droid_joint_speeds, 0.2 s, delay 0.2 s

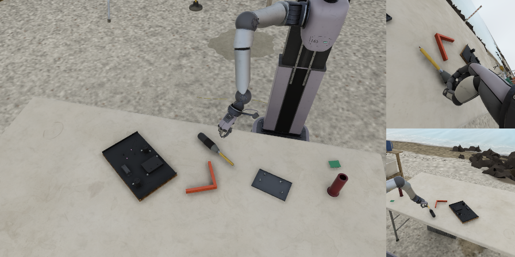R joints 111 39 12 90 47 31 -55, 528 -351 72, -1 0 -100, 79 -61 -1, 0, tips 14 34 90, 16 44 91, 5 37 57, -8 34 51. Torso joints 829. Base. Camera 1404 -303 1125, -64 -15 -76, -21 98 -1

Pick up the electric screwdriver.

[-0.07, -0.04, -0.11, -0.26, 0.18, -0.25, -0.16, 1.00, 0.000, 0.000, 0.000, 0.000, 0.000, 0.000, 0.000, 0.000, 0.000, 0.000, 0.000, 0.000, 0.000, 0.000, 0.000, 0.00]
